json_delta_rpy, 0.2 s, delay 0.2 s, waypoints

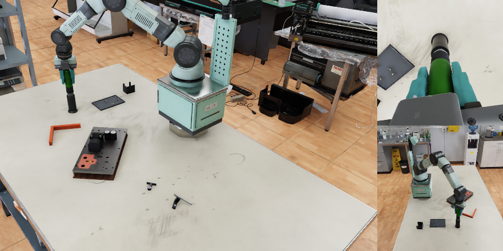R 365 -475 172, 0 -1 -100, 87 -50 0, 34. Camera 1001 1020 933, -59 -60 -54, -74 68 5

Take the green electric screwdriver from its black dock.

{"arm": {"position": {"x": 1.3, "y": 0.6, "z": 19.0}, "rotation": {"roll": 0.4, "pitch": -0.4, "yaw": -0.2}, "grip": 0.00}}
